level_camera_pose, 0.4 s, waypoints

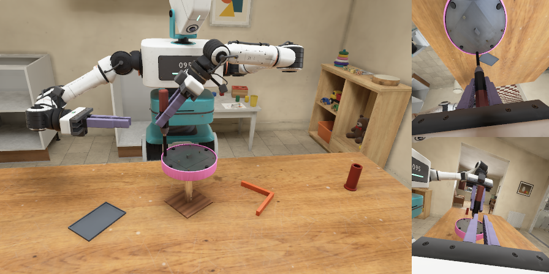R -224 347 789, 100 1 0, 0 -10 -100, 15. L -123 343 808, -61 78 -11, 17 -1 -99, 28. Base. Camera 655, 2 44 90, 100 -4 0
R444587447600501500500490400015 L469586452439578489517499401028 B500500500

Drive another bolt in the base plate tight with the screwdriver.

R444587447600500500500490400015 L469587453439579490516500401019
